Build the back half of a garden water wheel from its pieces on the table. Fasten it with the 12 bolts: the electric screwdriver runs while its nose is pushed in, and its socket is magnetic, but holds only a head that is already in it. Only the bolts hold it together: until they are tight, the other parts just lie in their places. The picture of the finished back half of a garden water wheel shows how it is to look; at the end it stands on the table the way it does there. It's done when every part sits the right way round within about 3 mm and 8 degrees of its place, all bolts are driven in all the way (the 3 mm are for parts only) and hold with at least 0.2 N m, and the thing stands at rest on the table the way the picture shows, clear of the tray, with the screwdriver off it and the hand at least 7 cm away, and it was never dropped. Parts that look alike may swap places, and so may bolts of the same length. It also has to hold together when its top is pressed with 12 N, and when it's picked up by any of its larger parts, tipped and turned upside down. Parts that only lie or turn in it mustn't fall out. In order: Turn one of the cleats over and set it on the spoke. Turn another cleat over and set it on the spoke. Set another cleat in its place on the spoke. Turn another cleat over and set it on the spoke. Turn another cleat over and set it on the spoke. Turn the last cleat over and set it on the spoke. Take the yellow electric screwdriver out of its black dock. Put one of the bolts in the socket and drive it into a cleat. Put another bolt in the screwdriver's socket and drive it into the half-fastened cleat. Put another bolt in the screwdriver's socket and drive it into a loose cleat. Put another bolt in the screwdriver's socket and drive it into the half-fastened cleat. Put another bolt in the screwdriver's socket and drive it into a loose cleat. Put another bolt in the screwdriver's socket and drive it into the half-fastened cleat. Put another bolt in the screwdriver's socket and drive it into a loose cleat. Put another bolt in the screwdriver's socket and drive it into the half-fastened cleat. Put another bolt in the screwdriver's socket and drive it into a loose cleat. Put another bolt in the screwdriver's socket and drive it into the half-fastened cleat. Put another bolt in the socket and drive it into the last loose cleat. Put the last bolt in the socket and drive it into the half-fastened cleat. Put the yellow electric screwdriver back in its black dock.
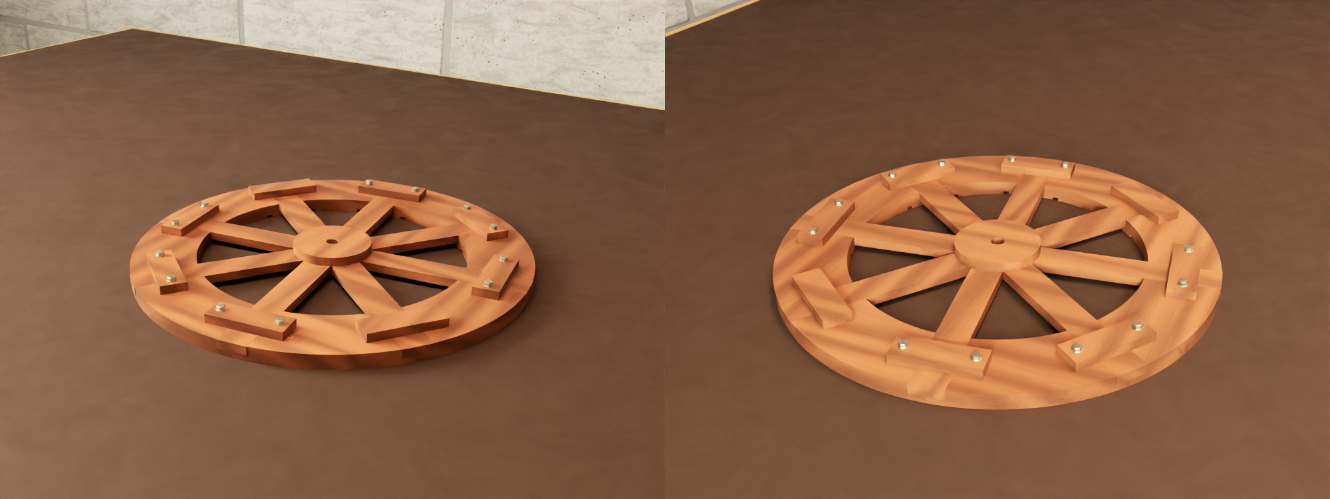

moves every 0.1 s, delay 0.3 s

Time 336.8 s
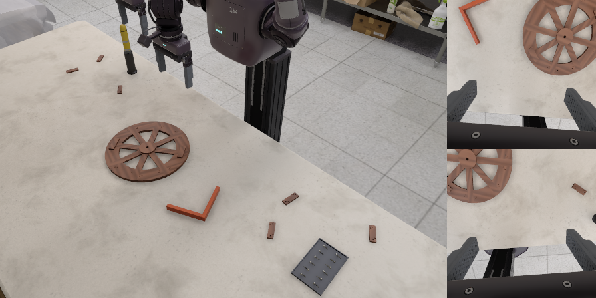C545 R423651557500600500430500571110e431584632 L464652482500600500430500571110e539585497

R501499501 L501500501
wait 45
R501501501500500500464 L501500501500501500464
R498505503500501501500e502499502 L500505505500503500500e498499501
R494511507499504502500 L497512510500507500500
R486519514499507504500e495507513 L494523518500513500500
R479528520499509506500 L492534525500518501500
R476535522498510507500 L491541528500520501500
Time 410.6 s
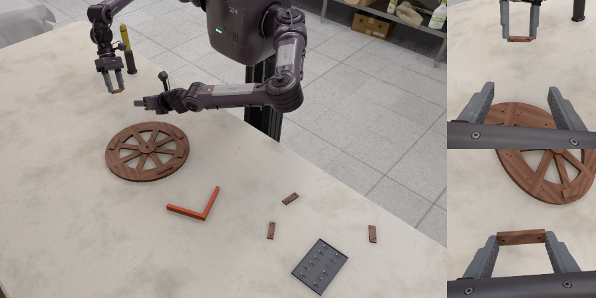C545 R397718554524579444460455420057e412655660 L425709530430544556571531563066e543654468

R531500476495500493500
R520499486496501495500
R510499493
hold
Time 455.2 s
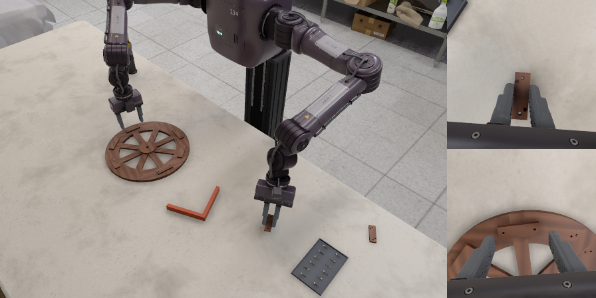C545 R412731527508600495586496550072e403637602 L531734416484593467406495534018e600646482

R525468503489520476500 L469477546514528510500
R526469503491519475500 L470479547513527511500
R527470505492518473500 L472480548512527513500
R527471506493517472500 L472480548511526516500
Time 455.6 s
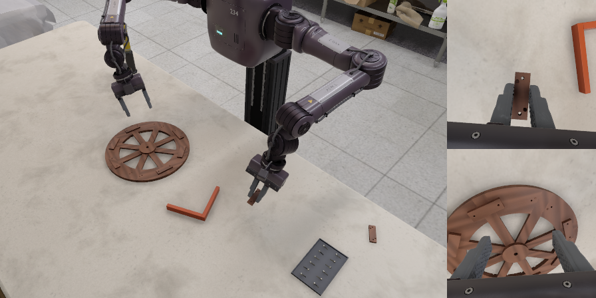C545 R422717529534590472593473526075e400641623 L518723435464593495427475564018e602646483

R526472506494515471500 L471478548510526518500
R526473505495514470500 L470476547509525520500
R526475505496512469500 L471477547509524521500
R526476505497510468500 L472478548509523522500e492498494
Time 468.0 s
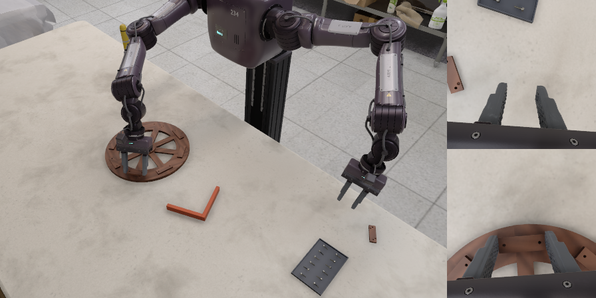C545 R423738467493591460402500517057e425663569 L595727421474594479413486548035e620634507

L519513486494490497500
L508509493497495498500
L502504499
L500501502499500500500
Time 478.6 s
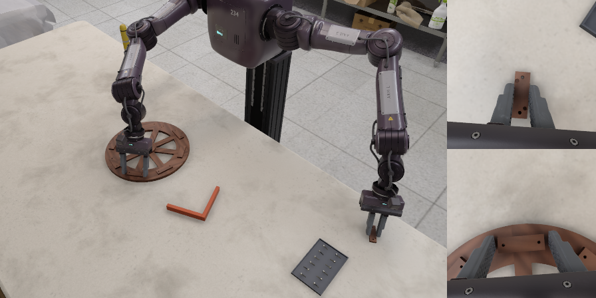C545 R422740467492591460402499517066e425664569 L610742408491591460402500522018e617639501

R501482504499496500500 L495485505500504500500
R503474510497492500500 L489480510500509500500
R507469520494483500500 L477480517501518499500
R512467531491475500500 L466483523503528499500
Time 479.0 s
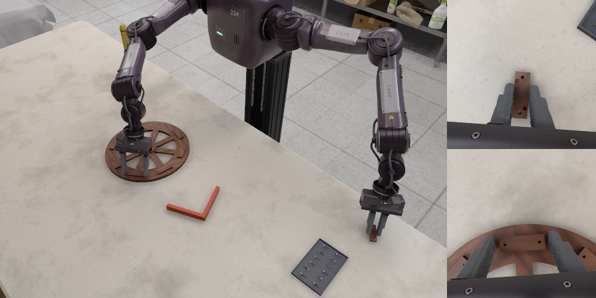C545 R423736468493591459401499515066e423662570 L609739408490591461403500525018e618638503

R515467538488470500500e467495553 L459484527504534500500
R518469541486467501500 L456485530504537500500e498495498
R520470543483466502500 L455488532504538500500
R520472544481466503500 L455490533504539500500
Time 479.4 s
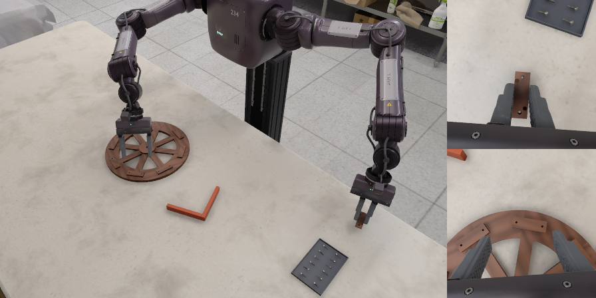C545 R427722479509585448402498481076e409660589 L596731417478593470419499559018e620633506

R519474545479467504500 L455489533503539501500
R519479547477468504500e496499560 L456488532502538503500
R519481547474470505500 L456488531500538506500
R518483546473472505500 L455488532498537510500
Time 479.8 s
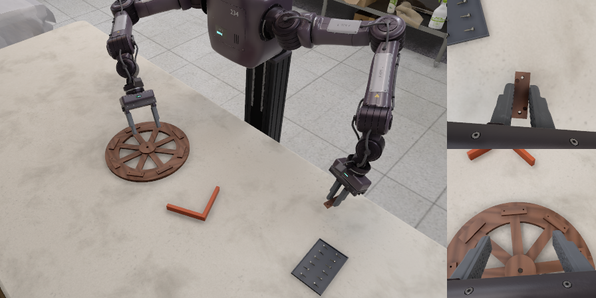C545 R435710498533570437423482439076e402660616 L576726431466594492466496594018e618631504

R517487542473475505500 L455490533497536513500
R514490537475479505500 L456492533497536515500
R510494528481486503500 L455493534496536515500
R506497517489491501500 L454492534496536516500
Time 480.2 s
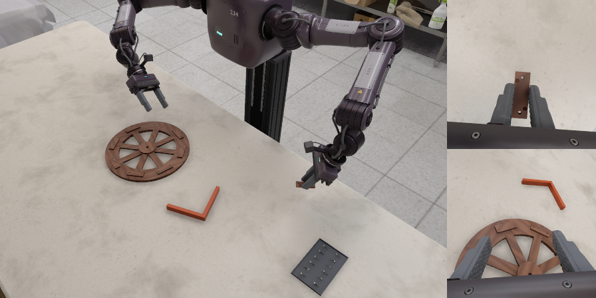C545 R442704516554551433452454426076e403660636 L558722443457590510516497599018e616631502

R502499508495496500500 L455491535496535517500
R500500503 L457491535495534518500
L457489533493531521500
L456488532493529524500
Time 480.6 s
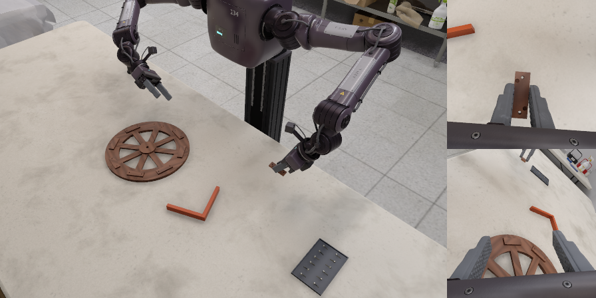C545 R446702526565537434468434432076e406659648 L536718460448578535569514571018e612635495

L457490532492527527500
L458494532492526529500
L458494533492525530500
L457494534492525529500
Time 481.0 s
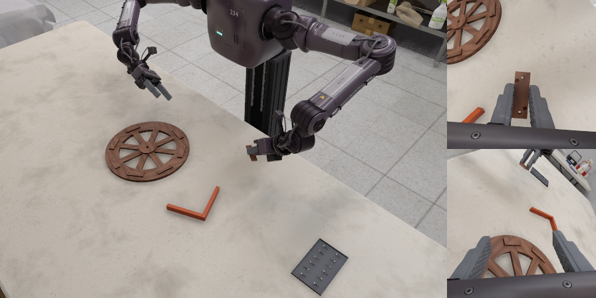C545 R446702526565537433468434432076e406659649 L517714474443563552582548532018e608640490

L456492535492524530500e475525481
L456491534492522531500
L457491532491518533500
L458494532491514535500
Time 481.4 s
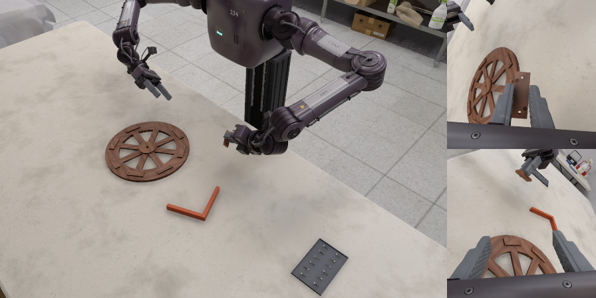C545 R446702526565537433468434432076e406659649 L497712489442544569557582496018e600650482

L458494530492511536500
L457495529493510537500
L457496529493509538500
L459496530493509538500
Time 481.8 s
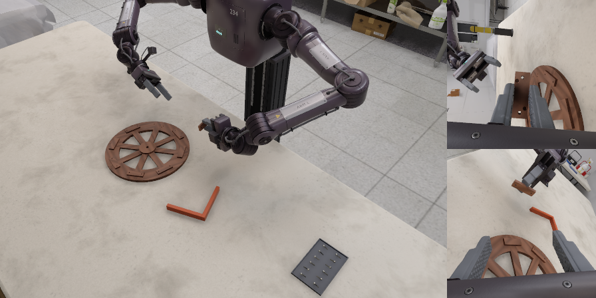C545 R446702526565537433468434432076e406659649 L478709502442523578505597475018e588661477

L463496528493508535500
L469497524494507530500
L478498517495505521500
L487499509497503512500
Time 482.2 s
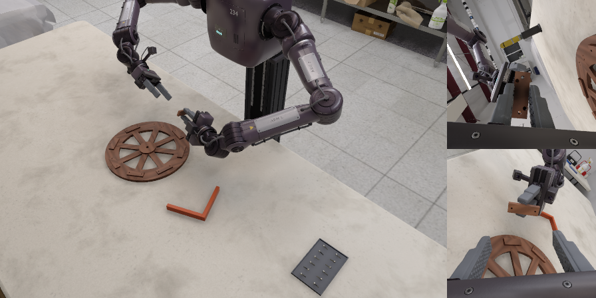C545 R446702526565537433468434432076e406659649 L460707515448500585449580469018e571673474

L495499504499501506500
hold
hold
hold
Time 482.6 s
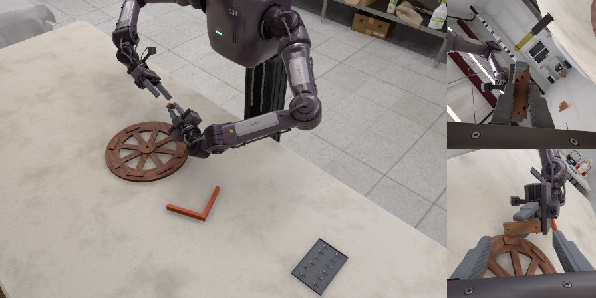C545 R445702526565537433468434432076e406659649 L453707519454493588431565469018e561677473

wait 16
R503501499
R505503496
R509505492500499500500
R512507488
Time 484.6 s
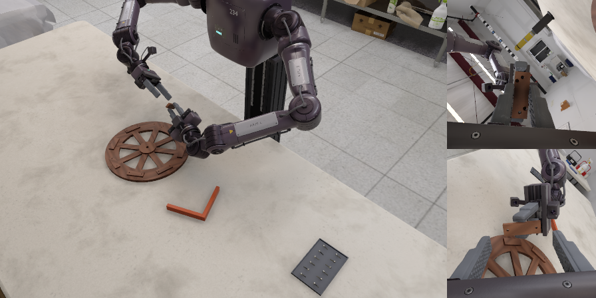C545 R446702526565537433468434432076e406659648 L453707519453493588431565469018e561677474

R512507488
R510505491
R508503494
R505501496
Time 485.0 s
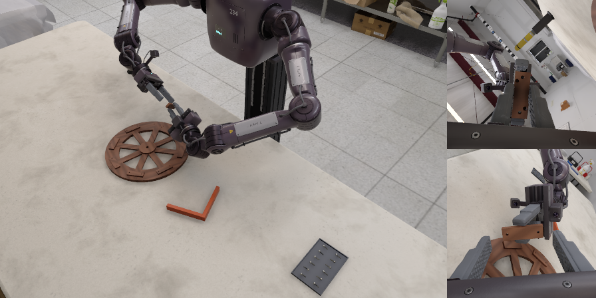C545 R450705522566537434468434432076e405662643 L453707519453493588431565469018e561677474

R503500498
hold
hold
R500500501500500501460
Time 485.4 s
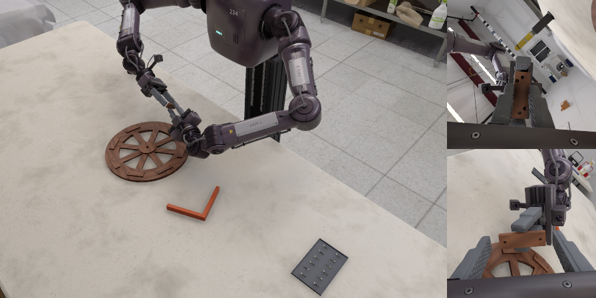C545 R452706519566537434468434432076e405663641 L453707519453493588431565469018e561677474

R500500501500500501460
R501499501500500500460
hold
R501499500499500500460
R501500501500500500490
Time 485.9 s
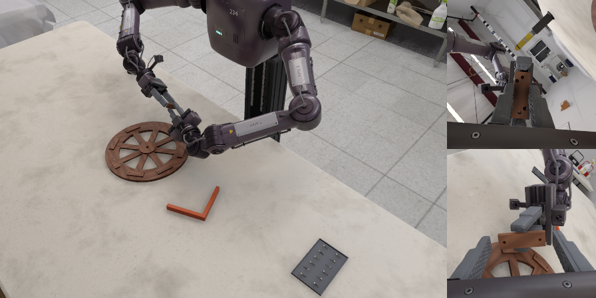C545 R452706519565538434469434432069e405663641 L453707519453493588431565469018e561677474

R501500501500500500490
R501500501500500500490
hold
hold
hold
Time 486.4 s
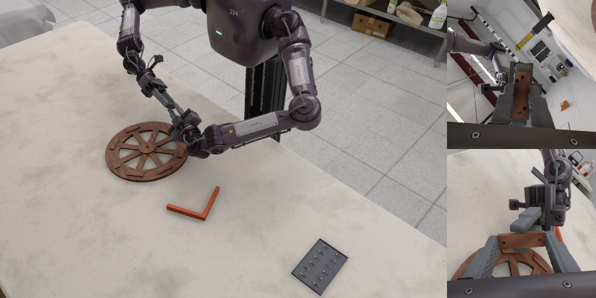C545 R452706519565537434468434432057e405663641 L453707519453493588431565469018e561677474

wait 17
L500499500500500500515
L500499500500500500513
hold
L501499501
hold
hold
R500498502 L502500499
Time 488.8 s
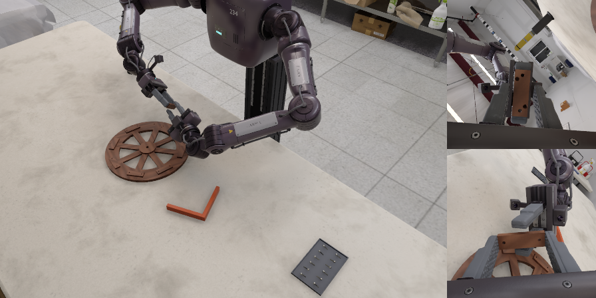C545 R452706519565537434468434432057e405664641 L453707519454493588431565469031e561677473

R498498505 L503500497
R496500508500499502500 L506501492
R494502511500497507500 L509501485
R492505512500494514500 L510502480497500499479
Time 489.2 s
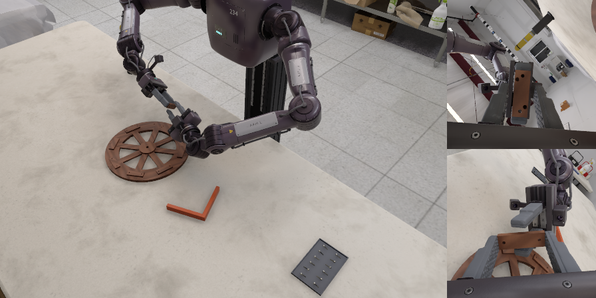C545 R452706519565537434468434432057e405663642 L453707519453493588431565469031e561676473

R491510510500491521500 L512503478492500498500
R491513508500488527500 L513503478486501497500
R491515506500485530500 L514504478479501495500
R491515506501483530500e492484474 L514505478474501493500
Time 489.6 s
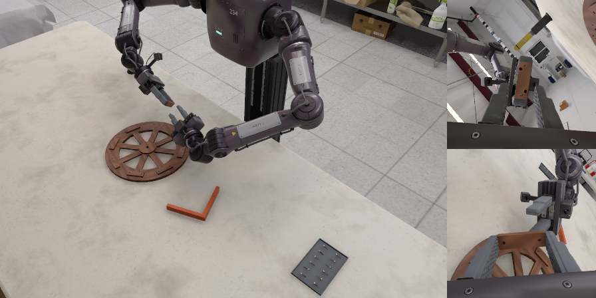C545 R449707523564544437479431431057e405661643 L456708513453495588432565468031e563674472

R490515506503481529500 L514506478472502492500
R490515506504480528500 L514507478472503492500
R490516507505479527500 L514508478472504491500
R489517507506478526500 L514507477472504491500
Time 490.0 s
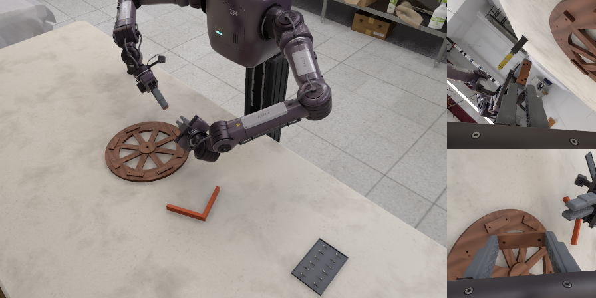C545 R444715526550572452531433432057e401653633 L463710501455529585437557447010e565656468

R490518507508476524500 L513508476472505491500
R491518507509475523500 L514509475472505490500
R490519507510475521500e506480455 L515510474473505490500
R490519507511477518500e509476456 L515510474473506489500e483483500
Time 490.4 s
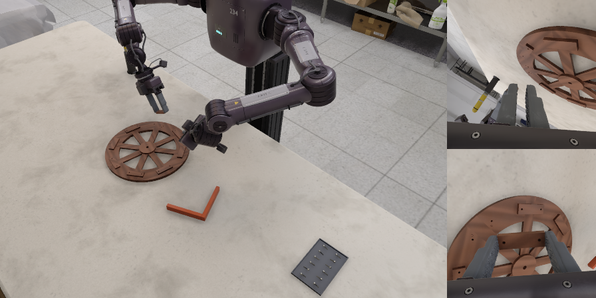C545 R439722529529591472574460446057e400647617 L469714491466567566440538430010e564644467

R492518505509481515500e512479461 L515511474473507489500
R494517504507487510500e511487471 L515512475474506488500
R497515502503493505500 L514509476476506489500e478484501
R499514503501498502500 L511508481481505491500e479482502
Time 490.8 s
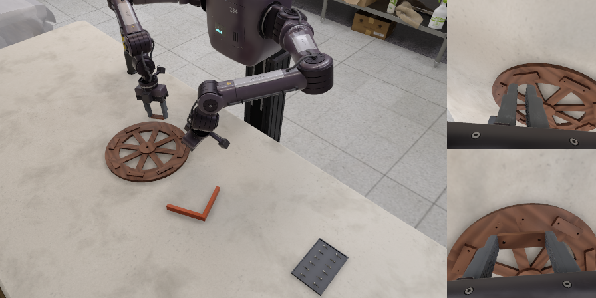C545 R435730531510599491595488471057e403640603 L474718480480590540438520424010e560637467

R501510503 L507506488487503494500
R501505502500500500500 L504503494492502496500e488493502
hold
L501499501499500500500
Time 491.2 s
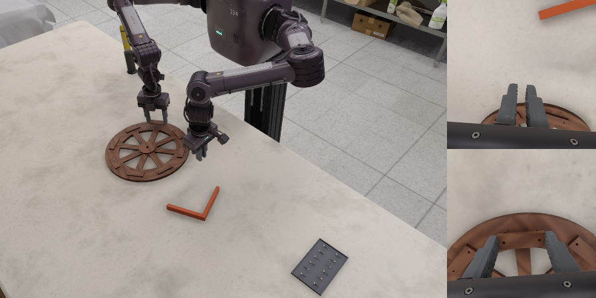C545 R433737532500600499599500483057e406637594 L481722469497600508433504426010e553631467

hold
hold
hold
hold
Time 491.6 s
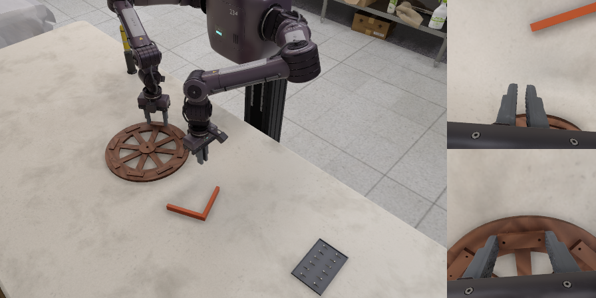C545 R434738532500600499599500483057e406638594 L482723467501600500432501426010e551629468

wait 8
R501500501
R500502501499500500500
R500503502
R500503502
R500502501
R500501501
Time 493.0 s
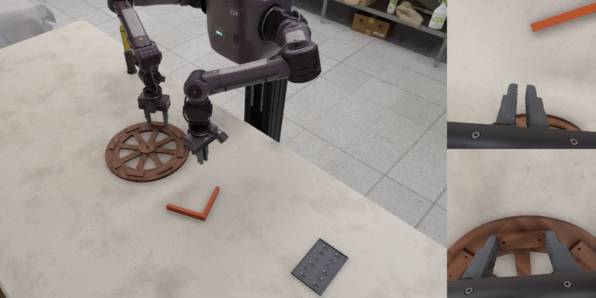C545 R434739532500600498599500483057e406639594 L482723467501600500432501426010e551629468

R500501501
hold
R501501501
hold
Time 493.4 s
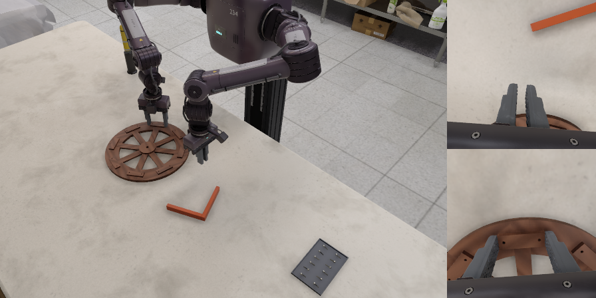C545 R433740532500600498599500483057e406639594 L482723467501600500432501426010e551629468

hold
R501502501
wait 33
R501502501499500500514
R501502501499500500509
hold
hold
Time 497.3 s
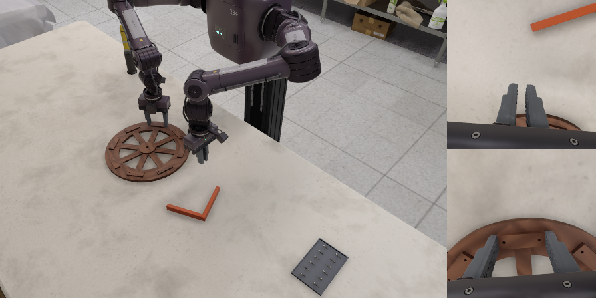C545 R434740532499600498599500483057e406639594 L482723467501600500432501426010e551629468

hold
hold
R500497501
R500495502
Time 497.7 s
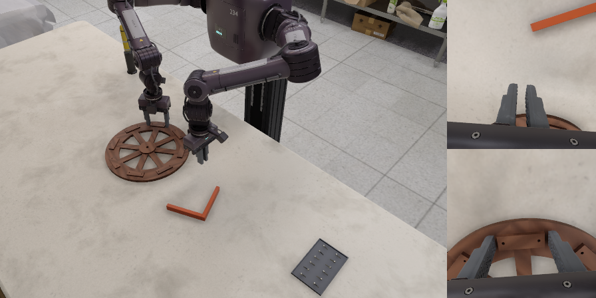C545 R434741533500600498599500483066e406640594 L482723467501600500432501426010e551630468

R500490503
R501483503
R502476507501500500500
R502470513
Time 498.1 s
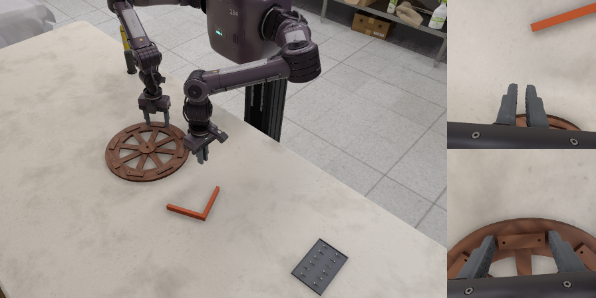C545 R433739533500600498599500483066e405638595 L482723467501600500432501426010e551629468

R501468518e499475516
R500469522501500499500e501471519
R500475521e502475517
R500484516
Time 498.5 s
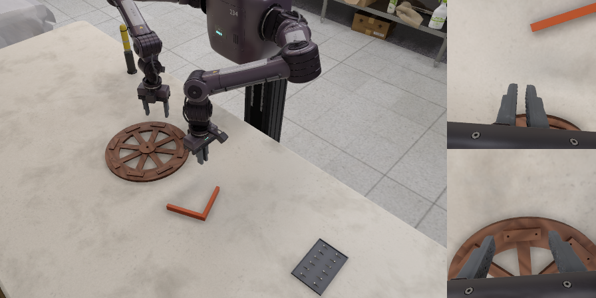C545 R434726538499600498599500483066e405631601 L482723467501600500432501426010e551629468

R500492509501500500500e502491504
hold
hold
L500499501
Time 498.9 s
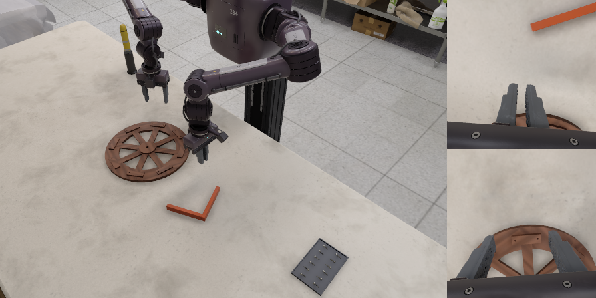C545 R434719544500600499599500483066e405623607 L482723467501600500432501426010e551630468

hold
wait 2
R501498501 L501498501
R501495501 L501495501
R501490501e500490498 L500490501e496490500
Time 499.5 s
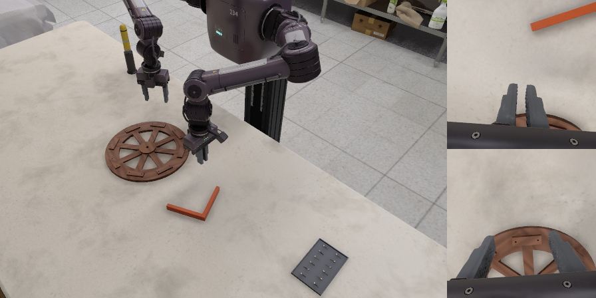C545 R434719544500600500599500483066e405622607 L482723467501600500432501426010e551630468

R500485501e500484498 L500484501e496483500
R500481501e500481498 L500480501e496480500
R501478502e500479498 L501478501e497478500
R501474501e500474498 L501474501e497474500
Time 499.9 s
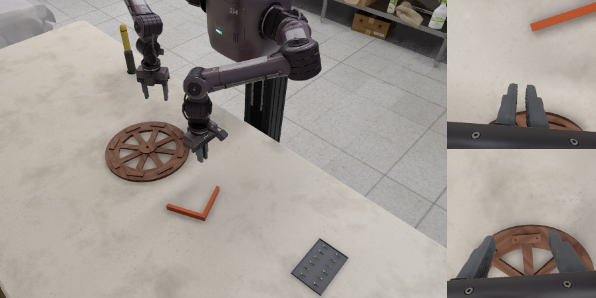C545 R434715544500600500599500483066e405621607 L481720467501600500432501426010e551628468

R501471501e499471498 L501470501e497471499
R501468501e499468498 L501467501e496469499
R500465501e498466497 L500466501e496466498
R500464501e496464496 L500464501e496464497
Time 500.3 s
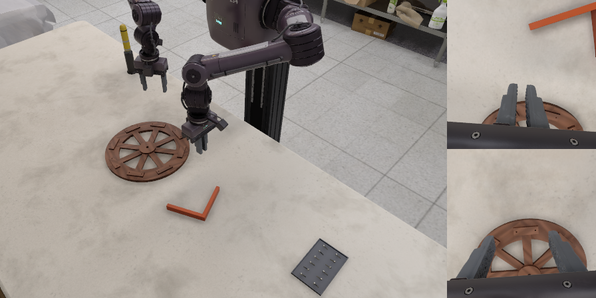C545 R434703544500600500599500483066e406607607 L482708467501600500432501426010e551614468

R500463501e495462495 L501463501e496463496
R501463501e493461494 L501462501e496462494
R501463501e491461493 L501463501e495462492
R500464501e489461492 L501464501e494462491
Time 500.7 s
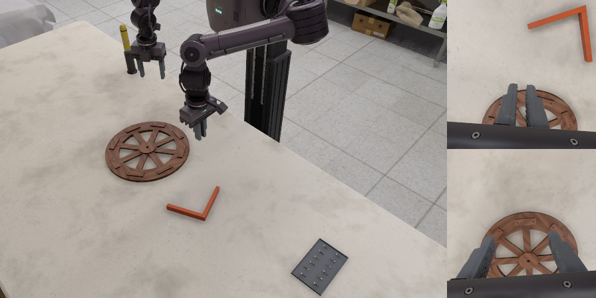C545 R434688544500600500599500483066e408592608 L481692467501600500432501426010e551599470

R500466502e487461490 L501466501e494463489
R500468502e485462489 L500468501e493465487
R500471502e483464488 L501471502e493467485
R500475502e482467487 L501475501e493469484
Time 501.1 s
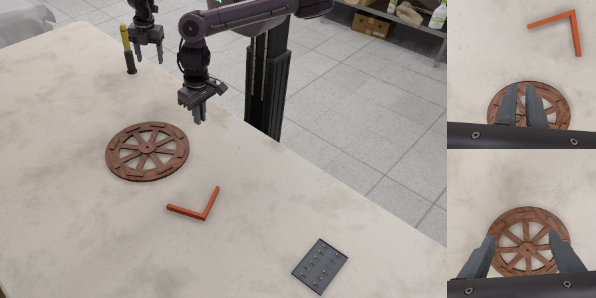C545 R434672544500600501599500483066e409578609 L482676467501600500432501426010e552584472

R500478502e481470487 L501478501e493473484
R501482501e481474487 L500482501e493477483
R501487501e481478487 L501487501e493482484
R500492502e483484488 L501492501e494487485
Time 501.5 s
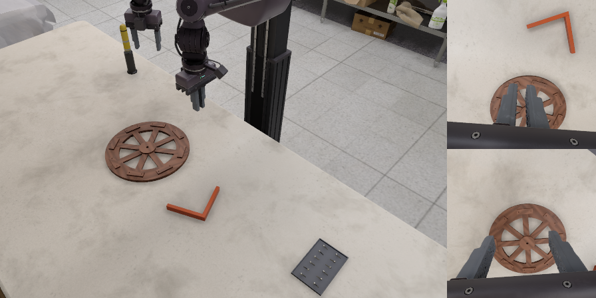C545 R434661544500600501599500483066e410567610 L482665467501600500432501426010e552573472

Re484490489 Le494493486
Re487494491 Le495497489
Re490497492 Le495498492
hold
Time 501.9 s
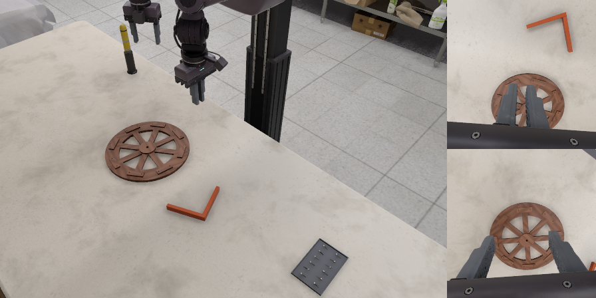C545 R434657544500600500599500483066e408562608 L481662467501600500432501426010e551568470

R501499501
hold
B499501497
B495506487
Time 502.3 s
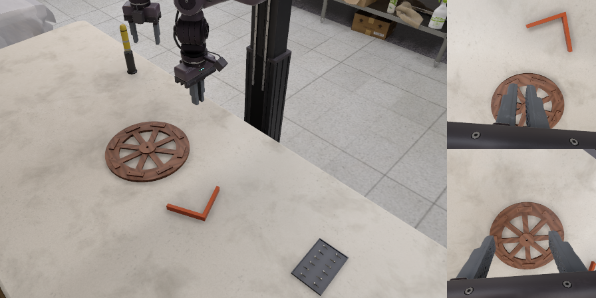C545 R434658544500600500599500483066e406561607 L481662467501600500432501426010e551567469

B489514470
B483522454
B479527443
B478530437
